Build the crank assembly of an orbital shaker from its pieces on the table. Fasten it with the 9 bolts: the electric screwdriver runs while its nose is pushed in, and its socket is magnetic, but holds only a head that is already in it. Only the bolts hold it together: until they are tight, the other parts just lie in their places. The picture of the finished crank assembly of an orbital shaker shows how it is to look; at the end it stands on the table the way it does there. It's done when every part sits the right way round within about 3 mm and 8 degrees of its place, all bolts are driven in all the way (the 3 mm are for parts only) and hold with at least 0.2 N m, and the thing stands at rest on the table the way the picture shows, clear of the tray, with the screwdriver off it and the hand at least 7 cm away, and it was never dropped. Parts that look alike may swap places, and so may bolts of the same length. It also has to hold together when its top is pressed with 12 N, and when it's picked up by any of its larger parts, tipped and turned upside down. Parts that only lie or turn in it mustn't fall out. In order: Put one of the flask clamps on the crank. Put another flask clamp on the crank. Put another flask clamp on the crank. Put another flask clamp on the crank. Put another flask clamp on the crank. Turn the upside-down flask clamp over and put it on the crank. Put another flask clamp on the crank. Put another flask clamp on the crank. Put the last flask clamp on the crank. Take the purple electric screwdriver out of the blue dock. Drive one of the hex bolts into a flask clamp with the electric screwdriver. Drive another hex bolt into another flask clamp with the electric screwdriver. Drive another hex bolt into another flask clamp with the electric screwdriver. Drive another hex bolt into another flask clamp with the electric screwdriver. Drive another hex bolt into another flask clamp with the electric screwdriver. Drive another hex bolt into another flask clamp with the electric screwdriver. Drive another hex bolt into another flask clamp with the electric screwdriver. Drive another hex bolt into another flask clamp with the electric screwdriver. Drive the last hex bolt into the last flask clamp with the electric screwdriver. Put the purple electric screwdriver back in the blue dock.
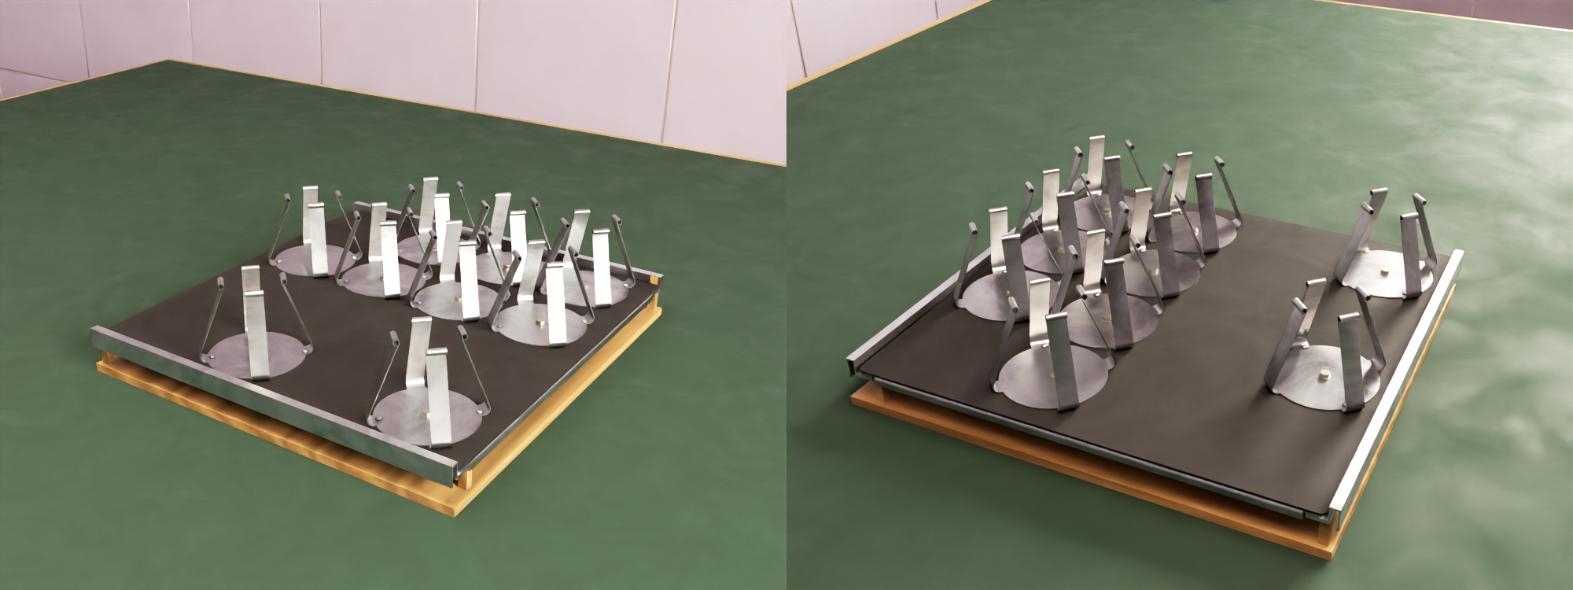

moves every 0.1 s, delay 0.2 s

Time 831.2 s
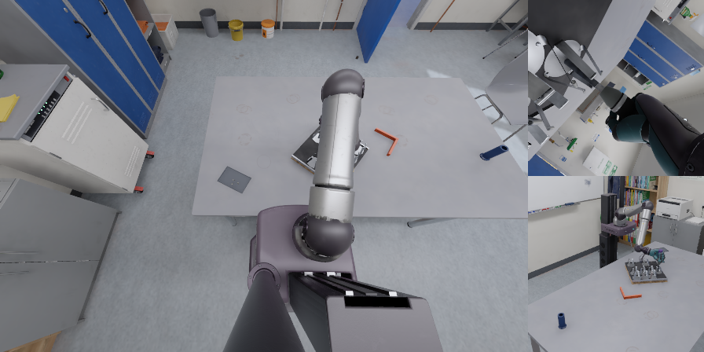C566 R583669414536512593407514534000t535564603i520537568m506536568r491532563l478531561e549579344

hold
Rm500509493
R500502499
hold
hold
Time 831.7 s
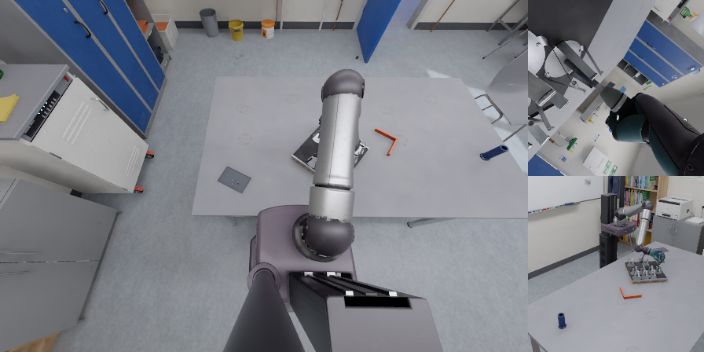C566 R583669414536512593407514534000t535564603i520538568m506536568r491532563l478531561e549579344

hold
R500502498
hold
Rr498510493
hold
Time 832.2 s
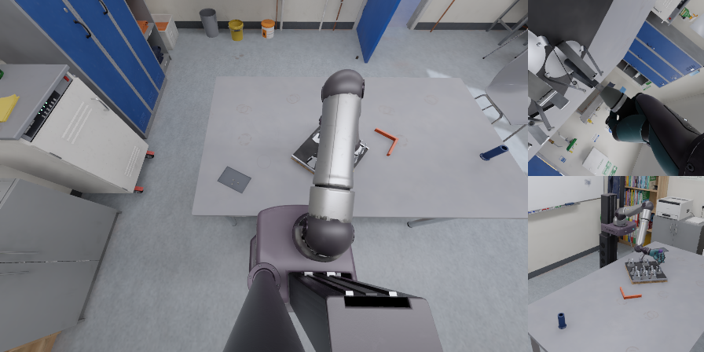C566 R583669414535512593407514534000t535564602i520538568m506536568r491532563l478531561e549579344

hold
R500502499
Rl500508486
hold
hold
hold
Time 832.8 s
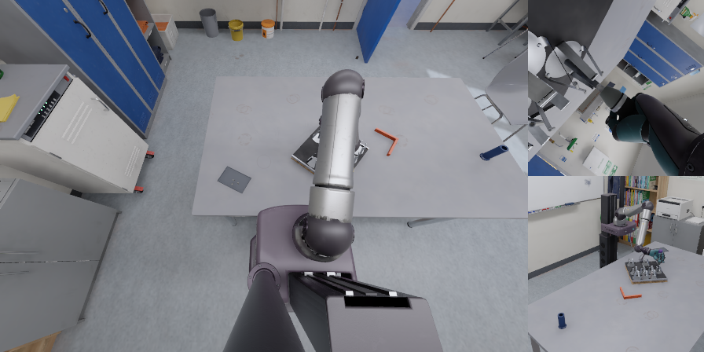C566 R583669414536512593407513534000t535564602i520538568m506536568r490532562l478531561e549579344

Ri501506488r499511494
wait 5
R500501498r499511494
R499499497
R499495496l501508486
R499490496
R500487496
R500484497
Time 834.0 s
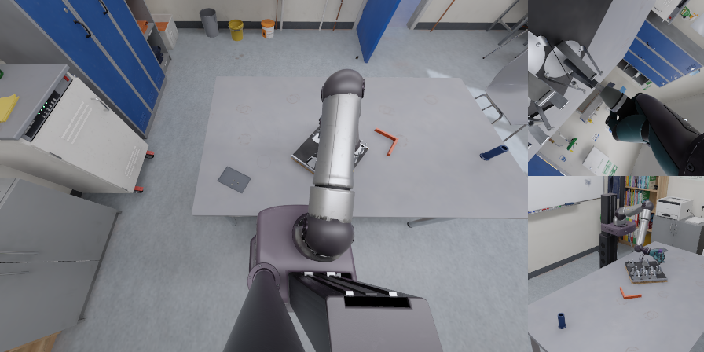C566 R583669414536512593407514534000t535564603i520537568m506536568r491532563l478531561e549579344

R500486498r499511495
R500492499
Ri500507489
hold
hold
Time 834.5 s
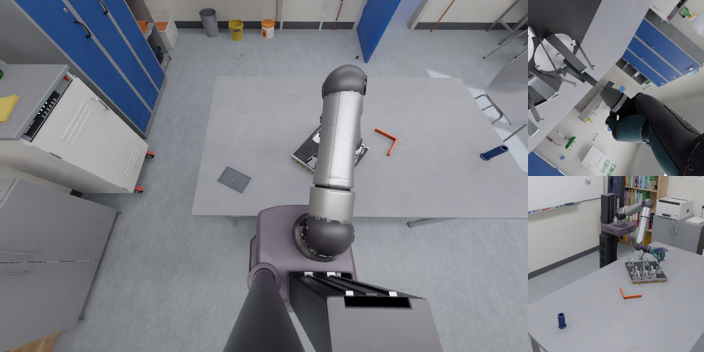C566 R583664413536511593407514534000t535564603i520537568m506536568r491532564l478531561e548575343

Rr498510493l501509487
hold
hold
Rm499508492
hold
hold
hold
hold
Rm500509493
hold
Rr499510493
hold
Ri501507489
Rl500508487
hold
hold
hold
hold
Rr499510492
hold
hold
hold
hold
Rl501509488
Ri500507489
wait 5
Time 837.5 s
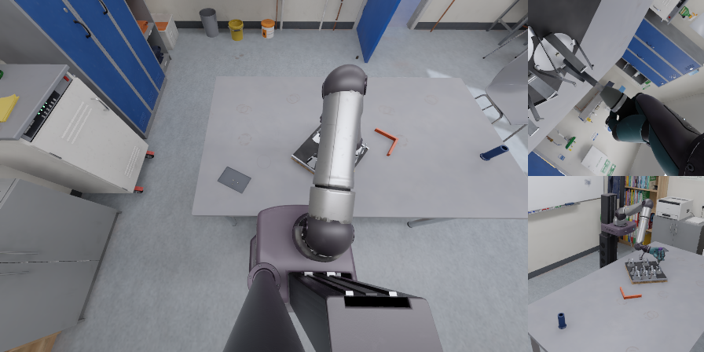C566 R583664413536511593407514534000t535564603i520538568m505536568r491532563l478531561e548575342

hold
Rr498511494l500508487
hold
hold
hold
hold
hold
Rr499511494
Ri501507489
hold
hold
hold
hold
hold
hold
hold
hold
Rl501508487
hold
Rr499511495
hold
hold
hold
hold
Rr498510493
hold
Ri500507489
hold
hold
hold
hold
Rr499510492
hold
hold
Rl501508486
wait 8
Rl500508487
hold
hold
Ri501507489r499510492
hold
hold
hold
hold
hold
Rl501509487
hold
hold
hold
hold
hold
hold
R500498499
R500494499
R500488499
R500476499
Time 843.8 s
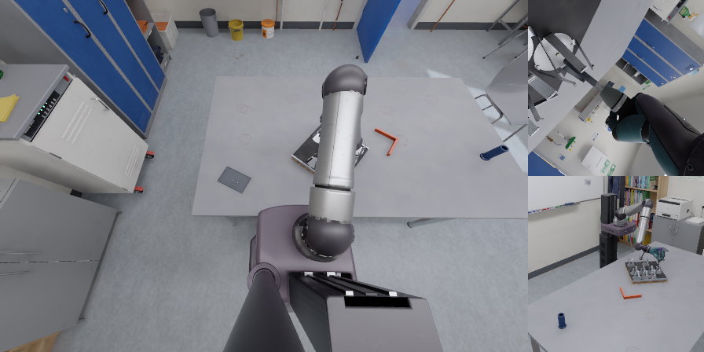C566 R583664413536511593407514534000t535564603i520537568m505536568r491532563l478531561e548575342

R500462498
R495456497498500500500r499510493
R489459495497500499500
R477472494494500497500
R463488491491500495500
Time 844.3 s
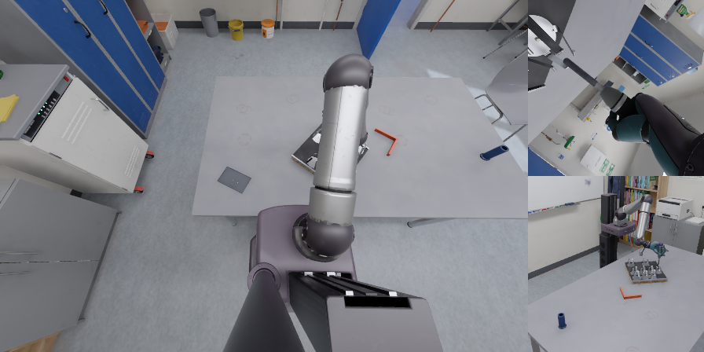C566 R582653413536511593407514534000t535564603i520537568m505536568r491532563l478531561e546567338

R451501490489501494500
R444510488487501493500
R442515486486501493500
R442517485486501493500
R442518483486501493500i500507490
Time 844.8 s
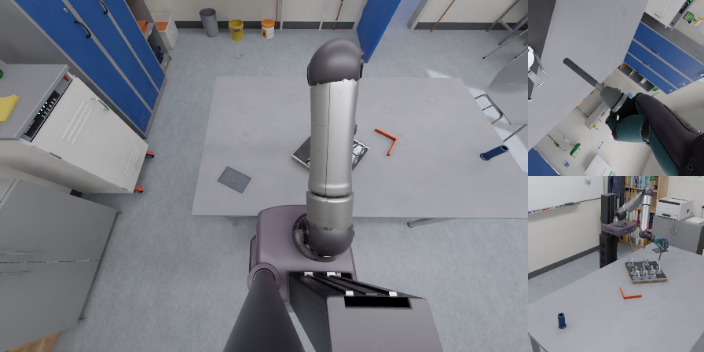C566 R566651410538520590409526532000t535564603i520537568m505536568r491532564l478531561e534556331

R442518483486501493500
R441520482485500492500l500508488
R441521482485500492500r499510492
R442522482485501492500
R443522483486501493500
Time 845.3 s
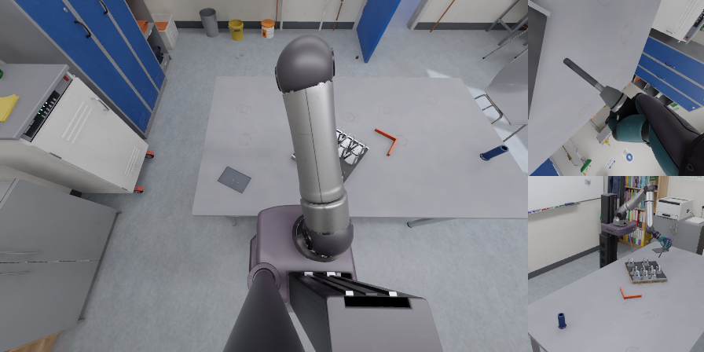C566 R542659404541533585413541527000t535564602i520538568m505536568r491532564l478531561e517551323

R443521483486501493500
R442520483486501493500
R442520482486501493500
R443521481486501493500
R444522480486501493500
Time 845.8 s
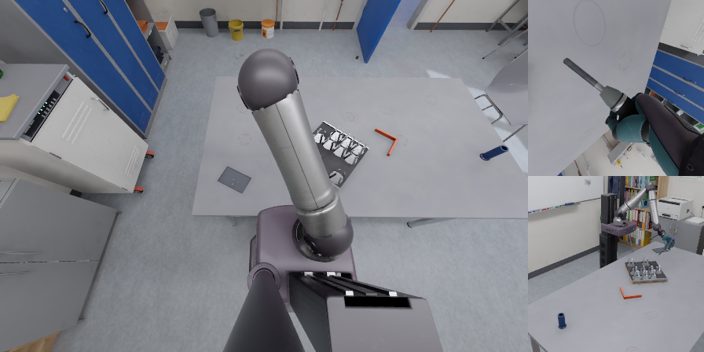C566 R519669397547544577418555519000t535564602i520538568m505536568r491532563l478531561e501551315

R445523480486501493500
R445523480486500492500
R445523480486500492500
R445523480486501492500i501507489
R446524479486501493500
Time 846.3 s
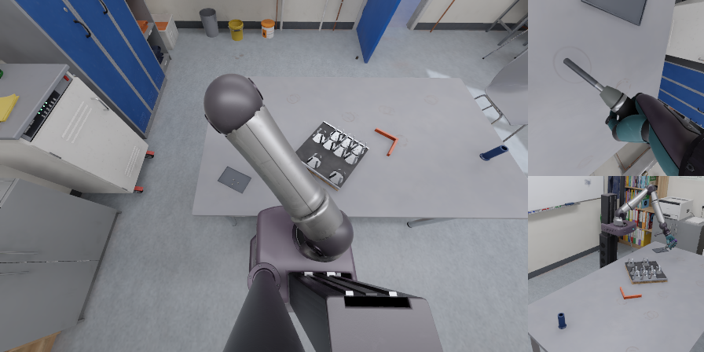C566 R497678390553552567425566508000t535564602i520538568m505536568r491532563l478531561e487556308

R446524478486501493500r498510492
R446524477486501493500
R448523478486501493500e479530501
R450524479487501493500
R460524481489500495500
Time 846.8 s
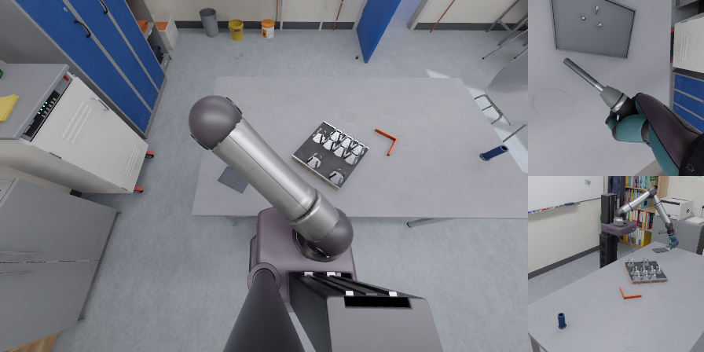C566 R475689381560557556433574495000t535564602i520538568m505536568r491532563l478531561e478565307

R471525484492500496500
R485521488495500498500
R494516492i500507489r499510492
R499509495
R501504497
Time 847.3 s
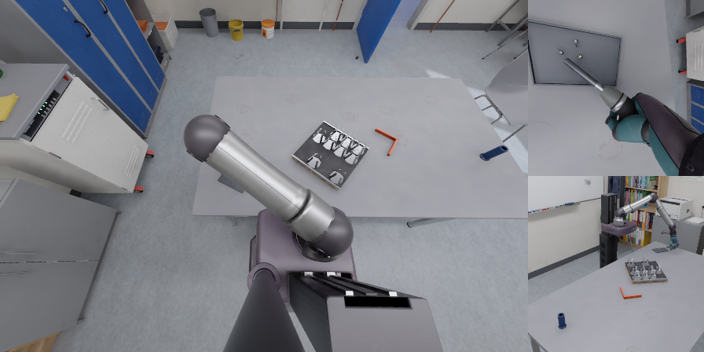C566 R461699375565559548439578486000t535564602i520538568m505536568r491532563l478531561e471577307

hold
Rl501508487
hold
hold
Rr499510494
hold
hold
hold
hold
hold
Rr498511494
hold
hold
hold
hold
hold
hold
Ri501506489
Rr499511494
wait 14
Rr498511495
hold
hold
hold
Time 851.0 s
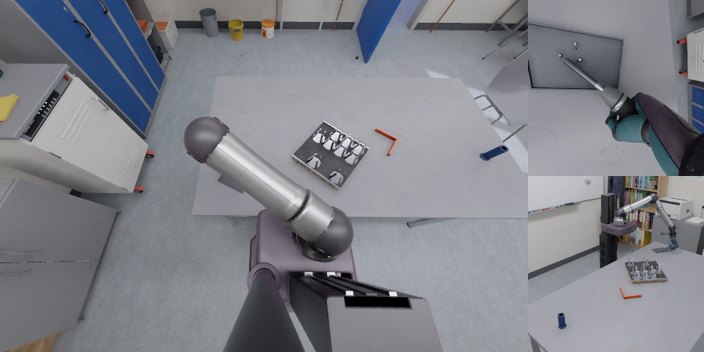C566 R461701374564559548439578486000t535564603i520538568m505536568r491532564l478531561e470579307

Rr499510493
hold
hold
Ri500507489
hold
Rr499510493
hold
hold
hold
Rr499510492
hold
hold
hold
hold
hold
hold
Ri500506488r498510492
hold
hold
hold
hold
hold
hold
Ri501507489
hold
Rr499510492
Rm500509494
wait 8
Rm500509493
hold
hold
Ri500507489
hold
hold
hold
hold
Rl500508488
hold
Rr499510493
hold
hold
hold
R500499498499499502500
R499500498498497505500
R497501497496495510500m499508493
R496503496493493515500l501509488
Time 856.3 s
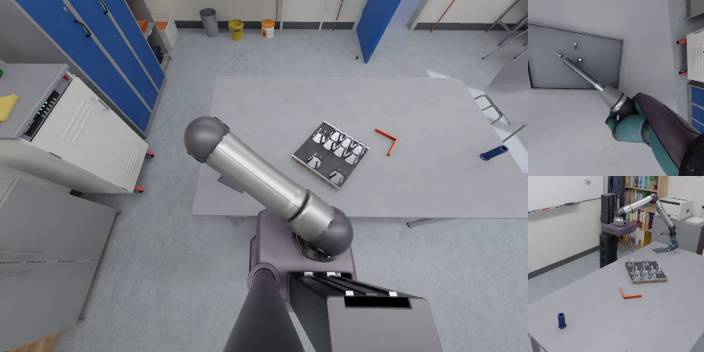C566 R461701374564560548438577485000t535564602i520538568m506536568r491532563l478531561e470579308

R496504496492491518500
R497504496493492516500
R499503496496494512500i501507489
R500501495r499511494
R503500493
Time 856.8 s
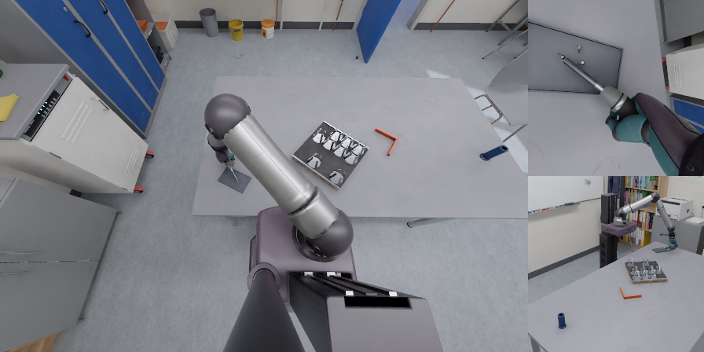C566 R459704373546574549427563473000t535564602i520538568m505536568r491532563l478531561e481574318

R505499491
R507499488
R509498485501500501500l500508487
R510498482
R511498481
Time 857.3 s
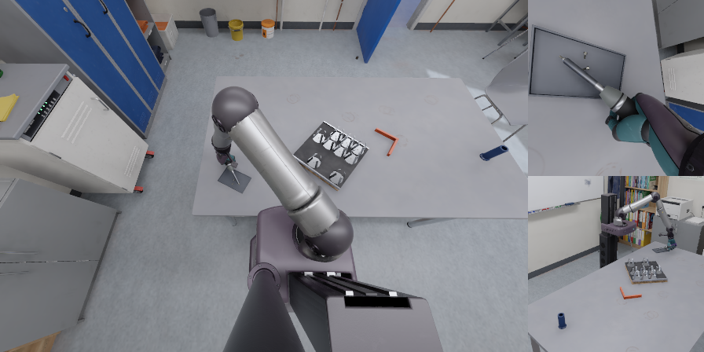C566 R460704370542577548425560471000t535564603i520538568m505536568r491532563l478531561e485572320

R512499481501501501500r498511494
R514499487501504501500m500509493
R516500492500507501500
R517500497500510500500
R518499500500512500500
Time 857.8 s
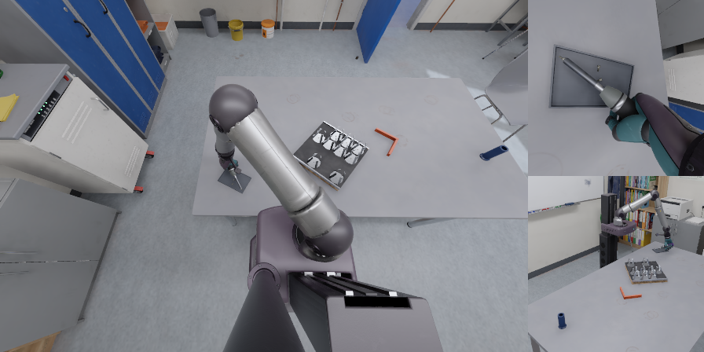C566 R464704363543577548424559473000t535564603i520538568m505536568r491532563l478531561e485568318

R518499501501513500500
R518499500500513500500
R517500499500512500500
R515500498499511500500
R514500499499511500500
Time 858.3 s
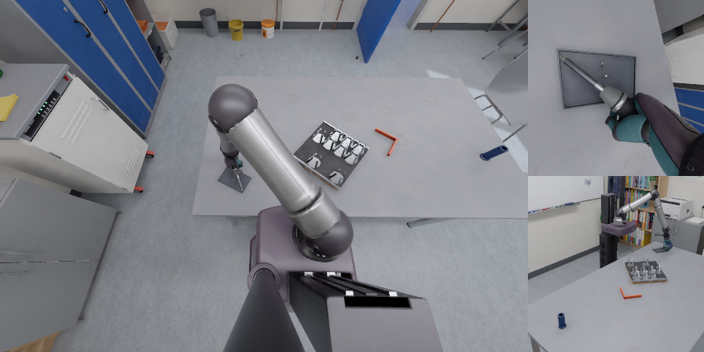C566 R471704363551577539421559486000t535564602i520538568m505536568r491532563l478531561e485567317

R514500499499511500500r499511495l501508486
R513500499499510500500
R512500498499509500500
R511500498499509500500m500508493
R511500498500508500500r499510493
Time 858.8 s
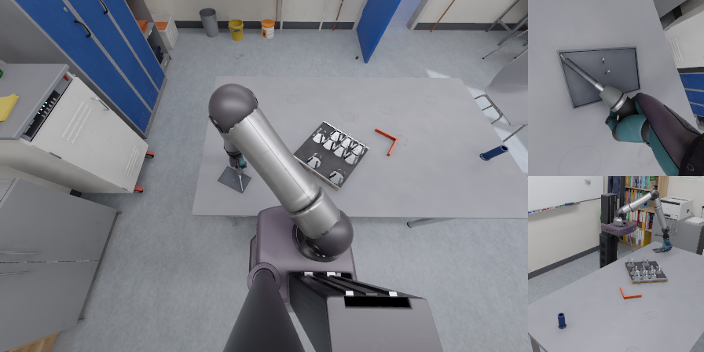C566 R477705362556577529420560497000t535564603i520538568m505536568r491532564l478531561e485568317

R510500498500508500500
R509500497500507500500
R508500497500506500500
R508500497500505500500i500507490
R507499497501504501500
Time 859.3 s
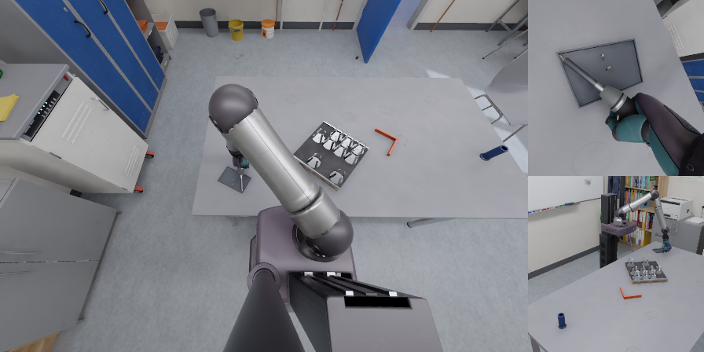C566 R481705361560577522420560505000t535564603i520538568m506536568r491532564l478531561e485568317

R506499497501504501500
R506499497501504501500
R505500498501504500500
R504500498
R503500498501502499500r498510493
